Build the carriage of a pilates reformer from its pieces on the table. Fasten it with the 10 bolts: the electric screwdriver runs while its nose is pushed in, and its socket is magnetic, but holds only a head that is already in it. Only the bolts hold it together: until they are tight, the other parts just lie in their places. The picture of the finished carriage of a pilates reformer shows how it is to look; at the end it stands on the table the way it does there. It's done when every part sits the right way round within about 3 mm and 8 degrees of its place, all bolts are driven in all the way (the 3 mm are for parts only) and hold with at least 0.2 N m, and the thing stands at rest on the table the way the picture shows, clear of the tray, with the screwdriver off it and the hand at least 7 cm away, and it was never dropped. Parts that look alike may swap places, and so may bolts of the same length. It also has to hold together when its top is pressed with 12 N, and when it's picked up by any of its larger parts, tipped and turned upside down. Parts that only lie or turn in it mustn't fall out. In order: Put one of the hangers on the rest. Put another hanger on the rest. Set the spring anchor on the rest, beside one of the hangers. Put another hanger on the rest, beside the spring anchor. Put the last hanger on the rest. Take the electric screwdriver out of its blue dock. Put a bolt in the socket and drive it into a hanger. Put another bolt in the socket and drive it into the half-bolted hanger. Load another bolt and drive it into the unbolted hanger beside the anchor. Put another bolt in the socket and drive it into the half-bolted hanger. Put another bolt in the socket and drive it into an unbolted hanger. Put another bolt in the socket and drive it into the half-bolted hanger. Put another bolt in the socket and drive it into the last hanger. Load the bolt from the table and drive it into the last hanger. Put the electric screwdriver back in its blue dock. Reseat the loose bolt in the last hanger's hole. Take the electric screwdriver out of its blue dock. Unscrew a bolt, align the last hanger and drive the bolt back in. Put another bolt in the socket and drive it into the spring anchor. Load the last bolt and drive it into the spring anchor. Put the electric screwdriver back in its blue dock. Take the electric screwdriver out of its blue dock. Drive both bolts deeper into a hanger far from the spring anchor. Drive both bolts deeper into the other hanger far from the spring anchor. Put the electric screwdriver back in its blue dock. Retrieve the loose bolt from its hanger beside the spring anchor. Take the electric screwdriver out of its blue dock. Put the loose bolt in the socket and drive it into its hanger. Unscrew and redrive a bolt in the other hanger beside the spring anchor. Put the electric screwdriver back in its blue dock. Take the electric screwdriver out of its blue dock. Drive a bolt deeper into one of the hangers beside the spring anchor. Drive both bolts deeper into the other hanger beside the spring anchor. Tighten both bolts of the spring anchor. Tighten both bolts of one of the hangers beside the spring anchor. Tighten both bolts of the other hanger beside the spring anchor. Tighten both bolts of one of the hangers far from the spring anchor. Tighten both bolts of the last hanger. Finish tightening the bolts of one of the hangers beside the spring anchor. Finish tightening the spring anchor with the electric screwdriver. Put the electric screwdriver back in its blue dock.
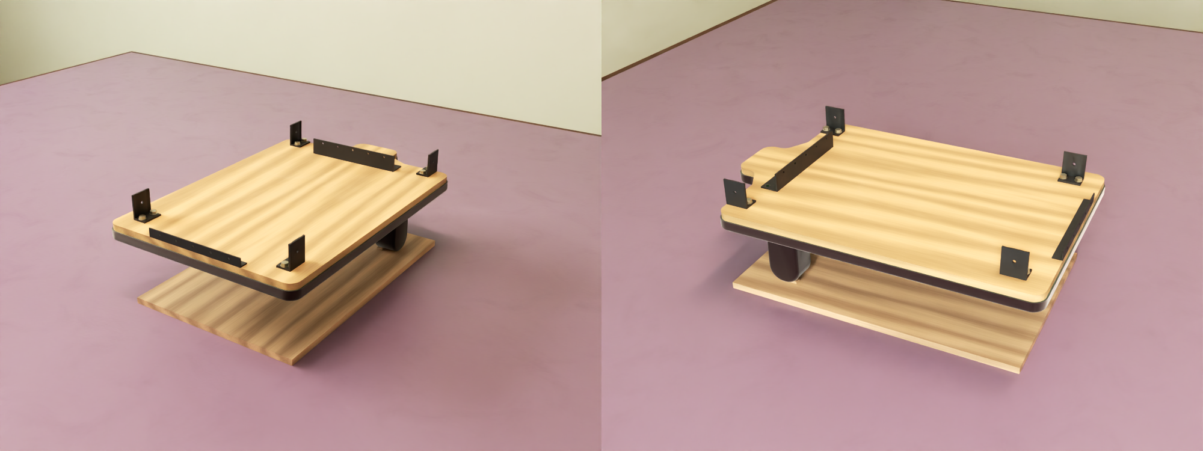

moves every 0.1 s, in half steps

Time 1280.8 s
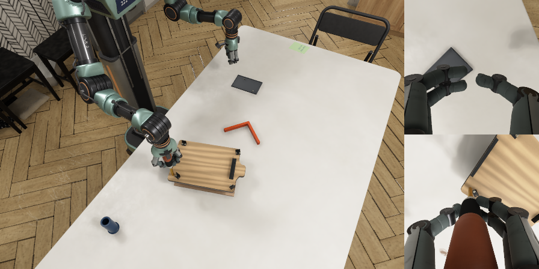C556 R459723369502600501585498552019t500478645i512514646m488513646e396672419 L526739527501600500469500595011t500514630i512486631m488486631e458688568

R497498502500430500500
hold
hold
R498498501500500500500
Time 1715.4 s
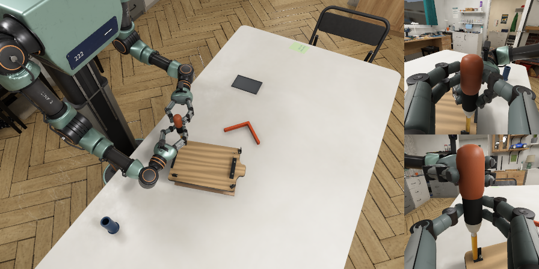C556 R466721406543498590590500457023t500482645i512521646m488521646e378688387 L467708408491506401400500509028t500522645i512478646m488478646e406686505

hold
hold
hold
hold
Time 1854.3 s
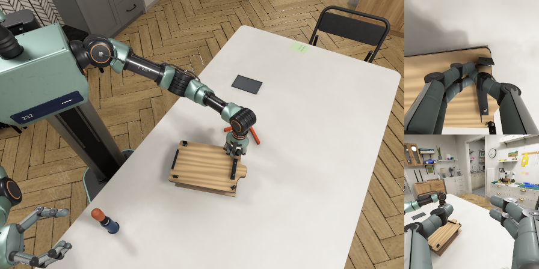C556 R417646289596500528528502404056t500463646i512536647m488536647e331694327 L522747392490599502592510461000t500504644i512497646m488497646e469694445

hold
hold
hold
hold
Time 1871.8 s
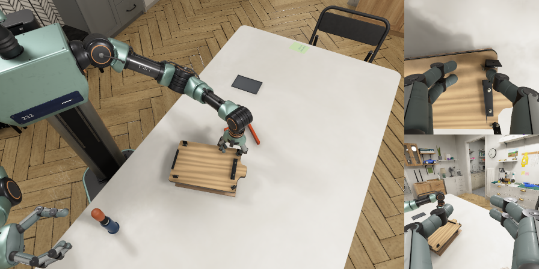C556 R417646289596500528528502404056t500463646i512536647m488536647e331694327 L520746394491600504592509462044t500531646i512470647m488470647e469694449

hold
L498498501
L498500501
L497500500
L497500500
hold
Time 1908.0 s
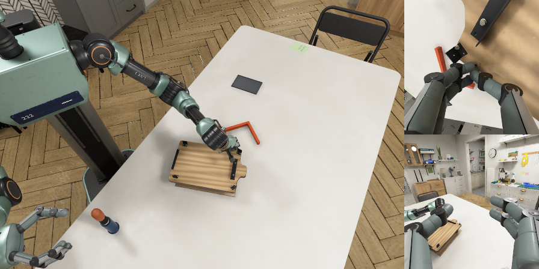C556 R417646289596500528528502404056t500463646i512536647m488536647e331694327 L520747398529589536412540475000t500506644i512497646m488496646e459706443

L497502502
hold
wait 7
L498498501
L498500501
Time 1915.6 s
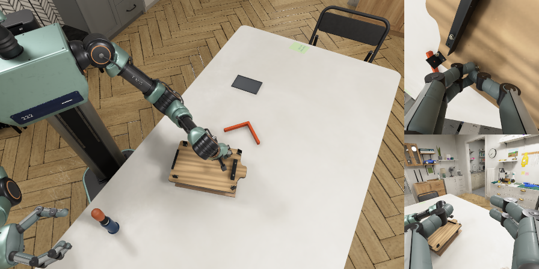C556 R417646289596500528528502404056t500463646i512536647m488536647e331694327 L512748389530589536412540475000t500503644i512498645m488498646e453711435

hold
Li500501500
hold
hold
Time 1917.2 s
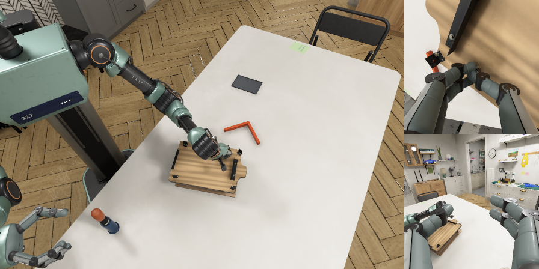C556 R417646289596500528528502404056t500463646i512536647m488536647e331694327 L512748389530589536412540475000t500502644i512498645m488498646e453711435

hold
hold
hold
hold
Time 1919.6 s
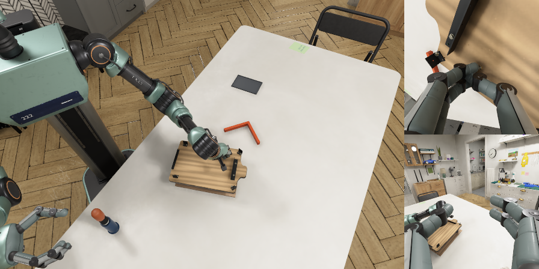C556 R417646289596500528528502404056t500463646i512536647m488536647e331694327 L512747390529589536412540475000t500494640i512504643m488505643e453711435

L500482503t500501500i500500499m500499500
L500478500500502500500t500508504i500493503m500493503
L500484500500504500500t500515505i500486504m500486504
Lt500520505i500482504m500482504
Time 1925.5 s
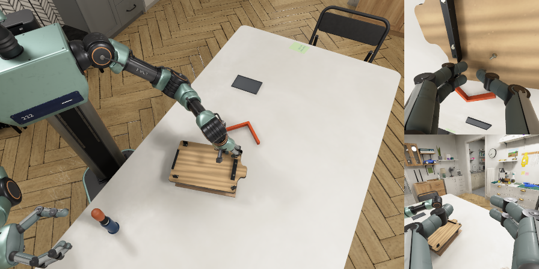C556 R417646289596500528528502404056t500463646i512536647m488536647e331694327 L518745391528595515409522534013t500516645i512486646m488485646e461702450

L509498506499528508500i500499501
L509498506498528507500
L509498506498528507500
L508498504499526508500i500496501
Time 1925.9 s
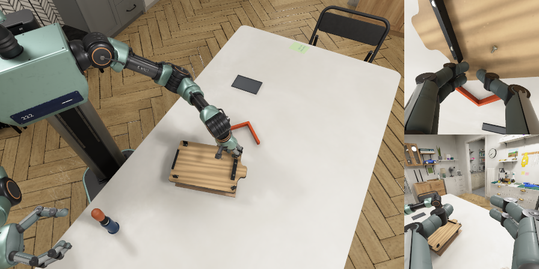C556 R417646289596500528528502404056t500463646i512536647m488536647e331694327 L520745392525596508416518551012t500516645i512488646m488485646e464699454

L510498503499526508500
L510500503499528508500i500495501
L510500503500528507500i500495502
L508500504500526507500i500494502
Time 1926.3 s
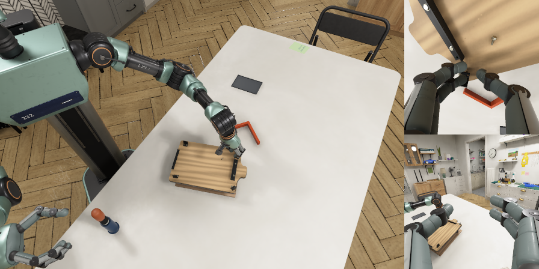C556 R418646289596500528528502404056t500463646i512536647m488536647e331694327 L522746392521598504427513567014t500516645i512484647m488485646e466696456

L507498502499526508500i500499500
L506496505499528508500i500501500
L506496505498528507500
L508498504498528507500
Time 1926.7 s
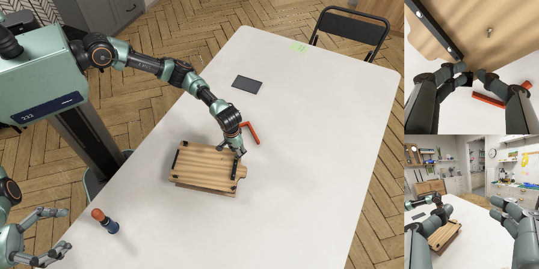C556 R417646289596500528528502404056t500463646i512536647m488536647e331694327 L524746392516599499440510580014t500516645i512484647m488485646e468693457

L508498504499528508500
L508498504499528508500
L508500504499526508500
L508498504500526507500
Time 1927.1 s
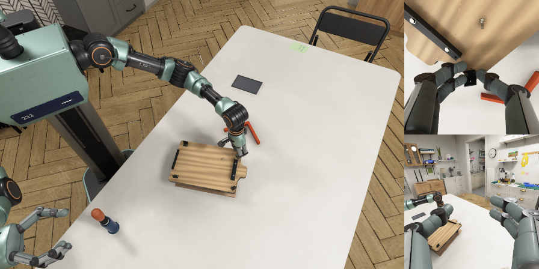C556 R418646289596500528528502404056t500463646i512536647m488536647e331694327 L526746393509600496456507590014t500516645i512485647m488485646e469692456

L507498502500528507500
L507498502498528507500
L507498502498526507500
L508498504499526508500
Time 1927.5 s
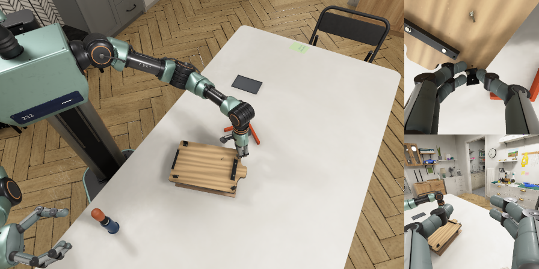C556 R417646289596500528528502404056t500463646i512536647m488536647e331694327 L528747393502600494474506596014t500516645i512485647m488485646e470691453

L508498504500528507500
L508498504500528507500
L508498504499528508500
L505498504498522507500
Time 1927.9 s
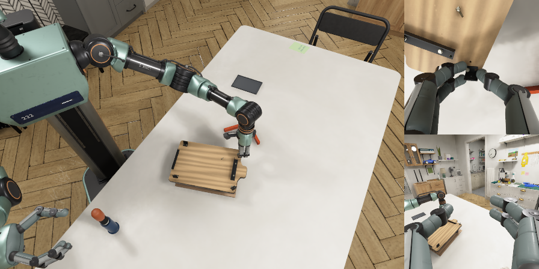C556 R417646289596500528528502404056t500463646i512536647m488536647e331694327 L530747394495600494493506600014t500516645i512485647m488485646e471691448

L504498502498512504500
L500498503501500502500
L496496501500490500500
L494498499500482500500
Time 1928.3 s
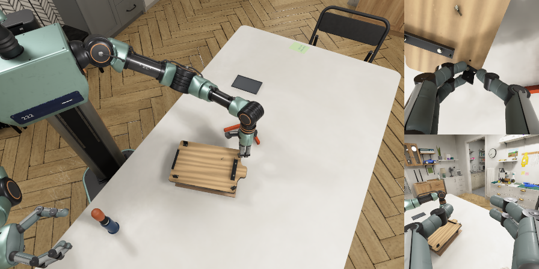C556 R417646289596500528528502404056t500463646i512536647m488536647e331694327 L530747394494600493492506599014t500516645i512485647m488485646e471691446

L496496501500480500500
L496496501500480500500
L493496500500482500500
L493496500502480499500
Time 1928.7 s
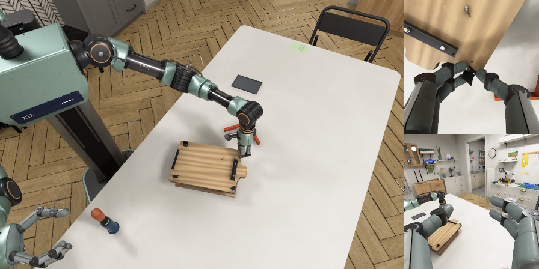C556 R418646289596500528528502404056t500463646i512536647m488536647e331694327 L530747394494600493478506597014t500516645i512485647m488485646e471691447

L496496501502480499500
L497496502499480498500
L497498502499482498500
L497498502500482500500
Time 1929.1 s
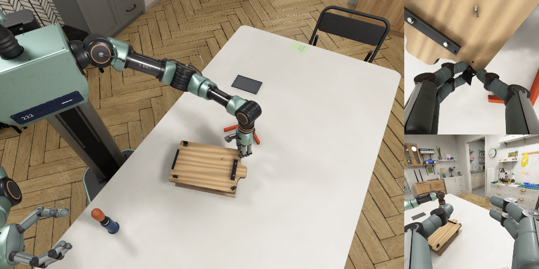C556 R417646289596500528528502404056t500463646i512536647m488536647e331694327 L530747394496600492465506594014t500516645i512485647m488485646e471691449

L496498501500482500500
L496496501500482500500
L496496501500484500500
L496498501500486500500
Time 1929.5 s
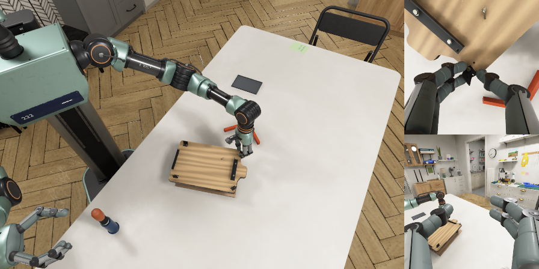C556 R417646289596500528528502404056t500463646i512536647m488536647e331694327 L530747394497600492454506589014t500516645i512485647m488485646e471691450

L496498501500488500500
L496496501500488500500
L497496502499486498500
L497496502499486498500
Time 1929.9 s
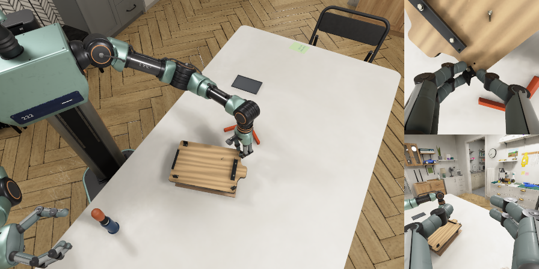C556 R418646289596500528528502404056t500463646i512536647m488536647e331694327 L529747394498600492446506584014t500516645i512485647m488485646e471691451

L497496502500488500500
L497496502500492500500
L497496502500496500500
L497492502
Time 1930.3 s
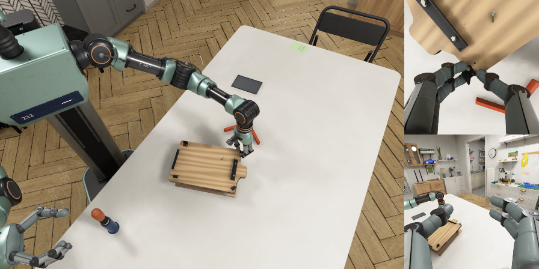C556 R417646289596500528528502404056t500463646i512536647m488536647e331694327 L529747394498600491442506581014t500516645i512485647m488485646e471690451

L492486503500502500500
L486474501
L479464498
L474454492
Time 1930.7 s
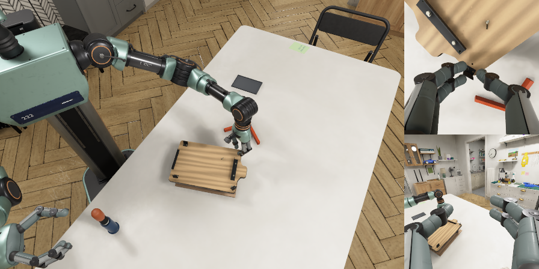C556 R418646289596500528528502404056t500463646i512536647m488536647e331694327 L527741393499600491443506582014t500516645i512485647m488485646e471689454

L472452493
L474458492
L482466496
L488478497
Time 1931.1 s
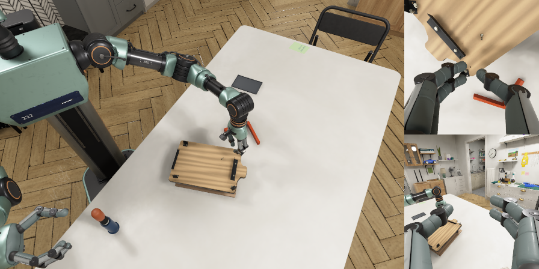C556 R417646289596500528528502404056t500463646i512536647m488536647e331694327 L523734392498600492443506582014t500516645i512485647m488485646e472686457

hold
hold
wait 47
L497496502500502500500
L500496503502510499500
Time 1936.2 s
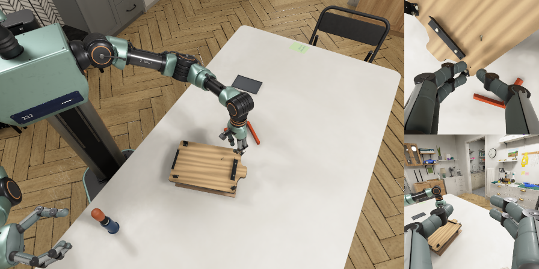C556 R417646289596500528528502404056t500463646i512536647m488536647e331694327 L523733392498600492443506582014t500516645i512485647m488485646e473685457

L504496502500520497500
L508500501501536494500
L514502502501554494500
L516500501504572495500
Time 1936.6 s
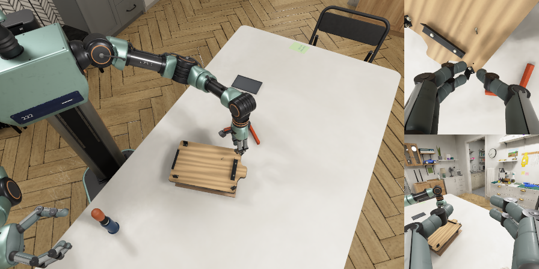C556 R417646289596500528528502404056t500463646i512536647m488536647e331694327 L525734392499600493471506596014t500516645i512485647m488485646e472686454

L517498500504582495500
L516500501504588495500
L514502499504592495500
L512502499505590496500
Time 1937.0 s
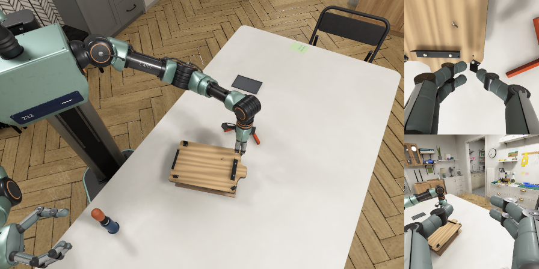C556 R418646289596500528528502404056t500463646i512536647m488536647e331694327 L529735392498600497533504594014t500516645i512485647m488485646e473688448

L509502498503592498500
L509502498503592500500
L506500498504592502500
L505500496505592504500
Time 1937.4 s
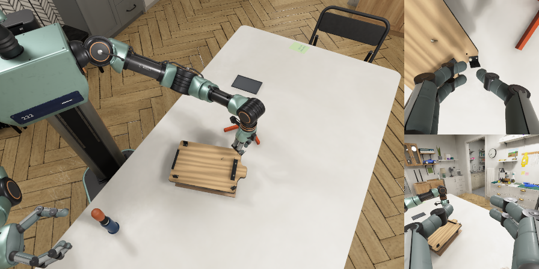C556 R418646289596500528528502404056t500463646i512536647m488536647e331694327 L531735392496600501583503556014t500516645i512485647m488485646e472689442

L501500494504594505500
L498502494504588505500
L498502494504576505500
L498506497502558506500
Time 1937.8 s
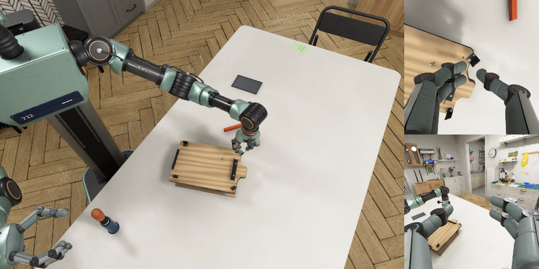C556 R417646289596500528528502404056t500463646i512536647m488536647e331694327 L532736391494600506600506501014t500516645i512485647m488485646e472689435

L497508500501540504500
L497510500501522502500
L497506500
L496502501
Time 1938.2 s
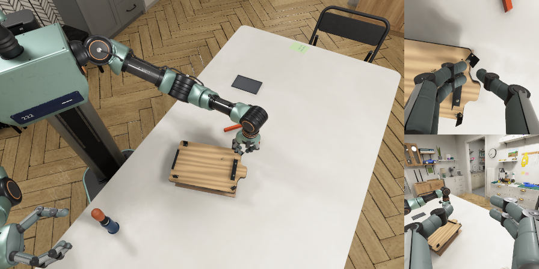C556 R418646289596500528528502404056t500463646i512536647m488536647e331694327 L532739390493599508599508488014t500516645i512485647m488485646e472689433

hold
hold
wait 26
L498498501
L498502501
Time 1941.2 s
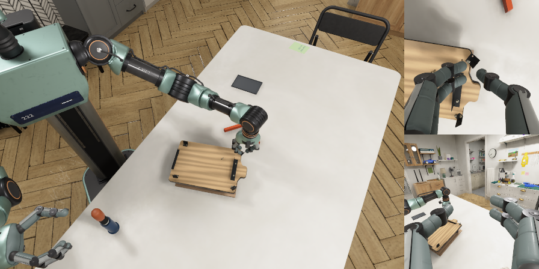C556 R417646289596500528528502404056t500463646i512536647m488536647e331694327 L532739390493599508599508488014t500516645i512485647m488485646e472689433

L498508501
L498514501
L498516501
L497516502
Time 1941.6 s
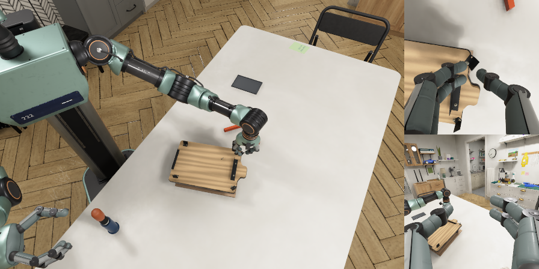C556 R418646289596500528528502404056t500463646i512536647m488536647e331694327 L532742390493599508599508488014t500516645i512485647m488485646e471690432

L497514502500498500500
L497514502498496501500
L497508502498490501500
L496504505500482500500
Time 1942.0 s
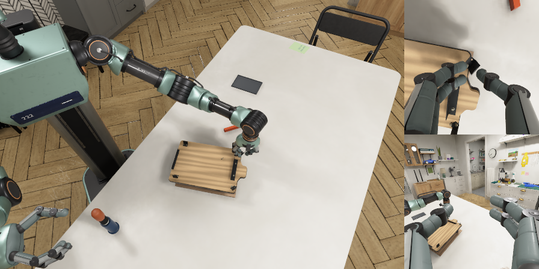C556 R418646289596500528528502404056t500463646i512536647m488536647e331694327 L532745391492599507599509493014t500516645i512485647m488485646e471691432

L496500505502476499500
L496498505500472500500
L496496505500472500500
L498496507500472500500
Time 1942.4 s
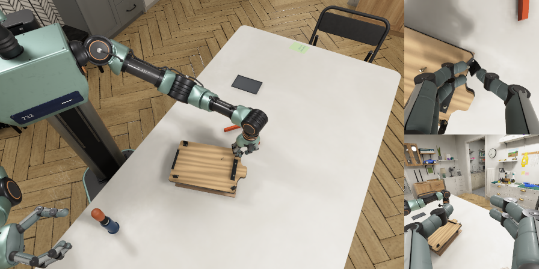C556 R417646289596500528528502404056t500463646i512536647m488536647e331694327 L532745391491599506599509512014t500516645i512485647m488485646e471690433

L496498505500474500500
L496498505500474500500
L496498505502472499500
L498496504502472499500
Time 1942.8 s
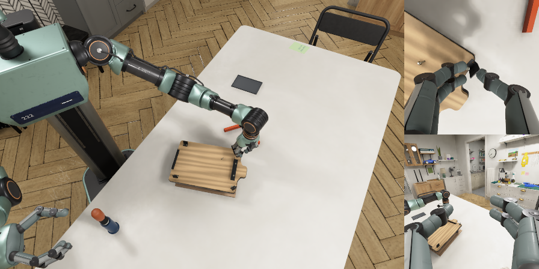C556 R417646289596500528528502404056t500463646i512536647m488536647e331694327 L532746392490599505595508531014t500516645i512485647m488485646e471690434

L497496502500472500500
L497496502500472500500
L495498504500472500500
L494496502500474500500
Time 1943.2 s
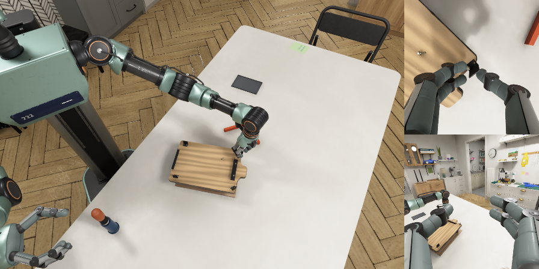C556 R417646289596500528528502404056t500463646i512536647m488536647e331694327 L531746392489599503586508550014t500516645i512485647m488485646e471690435

L495496504500474500500
L495496504500472500500
L495496504500472500500
L497496502502474499500
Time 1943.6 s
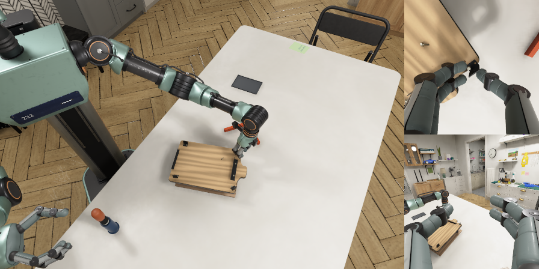C556 R417646289596500528528502404056t500463646i512536647m488536647e331694327 L531745393489599501575508565014t500516645i512485647m488485646e472690436

L497498502500472500500
L495498504500472500500
L496496505500472500500
L497496502500474500500
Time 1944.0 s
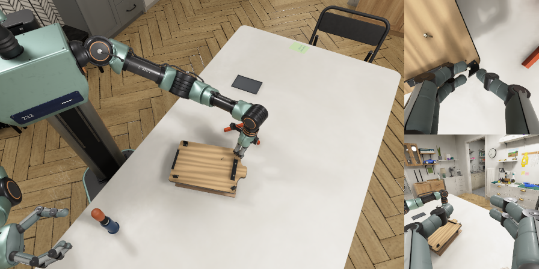C556 R417646289596500528528502404056t500463646i512536647m488536647e331694327 L531745393489599499561508579014t500516645i512485647m488485646e472690438

L497496502500472500500
L495498504502472499500
L495498504502472499500
L495498504500472500500
